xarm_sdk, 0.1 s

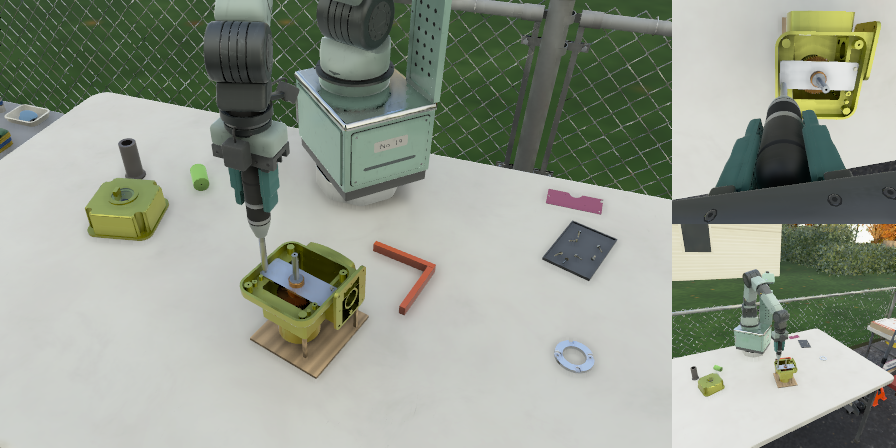R 334 323 285, 0 -1 -100, -67 74 0, 35. Camera 514 995 810, -32 -69 -65, -91 42 0
arm.set_servo_cartesian([334.3, 323.0, 284.6, -179.9, -0.4, -138.1])
arm.set_gripper_position(319)

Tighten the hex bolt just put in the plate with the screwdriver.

arm.set_servo_cartesian([334.3, 323.0, 283.7, -180.0, -0.1, -138.1])
arm.set_gripper_position(0)
